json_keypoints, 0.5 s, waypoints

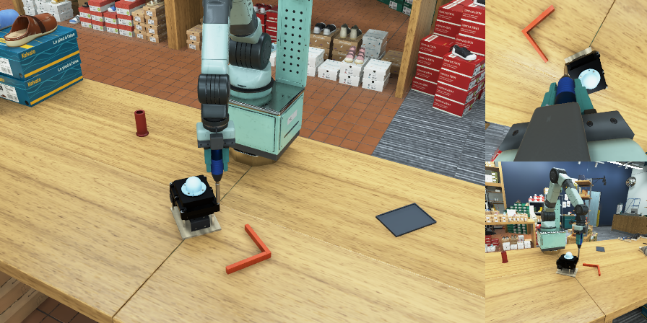R 419 96 227, 1 0 -100, 58 -82 0, 33. Camera 1320 670 973, -72 -40 -57, -48 88 0
{"arm": {"points": [417.9, 95.9, 347.3, 403.7, 118.0, 227.2, 434.3, 74.4, 227.4]}}

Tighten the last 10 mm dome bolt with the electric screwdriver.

{"arm": {"points": [418.8, 94.9, 343.7, 413.3, 103.4, 223.7, 425.0, 86.9, 223.7]}}
